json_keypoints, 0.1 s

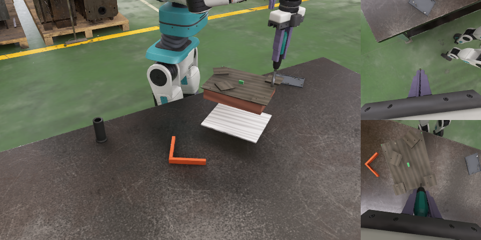R 565 -357 313, 0 -1 -100, 48 88 -1, 27. L 399 390 264, 0 1 -100, -76 -65 0, 2. Base. Camera 673 -1458 802, -33 73 -59, 91 41 0
{"right": {"points": [565.2, -356.5, 432.6, 553.4, -377.6, 312.8, 576.1, -336.7, 312.5]}, "left": {"points": [399.2, 388.8, 383.8, 390.4, 383.3, 263.7, 406.9, 397.3, 263.8]}, "base": [0.0, 0.0, 0.000]}

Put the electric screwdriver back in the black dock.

{"right": {"points": [565.2, -356.9, 432.4, 560.2, -365.2, 312.4, 569.9, -347.6, 312.4]}, "left": {"points": [399.5, 388.8, 383.4, 391.3, 383.8, 263.4, 406.5, 396.8, 263.5]}}
